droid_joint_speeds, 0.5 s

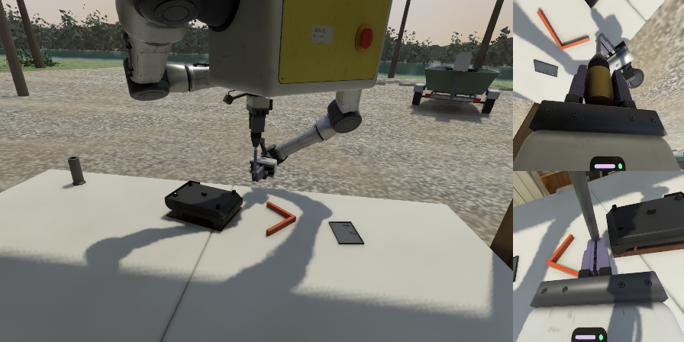R joints 22 36 -62 70 130 -82 57, 313 -156 870, -49 86 -13, 87 50 0, 2. L joints 63 -5 -93 102 64 -95 -7, 307 -146 1056, 0 0 -100, 92 -39 0, 37. Torso joints 523. Base. Camera -399 413 1287, 72 -57 -40, -61 -79 3

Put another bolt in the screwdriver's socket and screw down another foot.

[0.00, 0.00, 0.00, -0.01, 0.00, 0.00, -0.01, 0.82, 0.00, 0.00, 0.00, 0.00, 0.00, 0.00, 0.00, 0.72, 0.000, 0.000, 0.000, 0.000]
